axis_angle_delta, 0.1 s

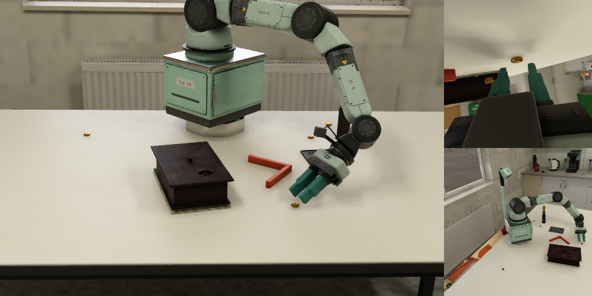R 525 -258 32, -28 -76 -58, 94 -34 0, 32. Camera 1315 -1418 710, -62 69 -38, 74 68 2

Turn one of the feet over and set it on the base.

position: -0.1 -0.2 -0.7; rotation: -0.95 0.32 0.00 5.9
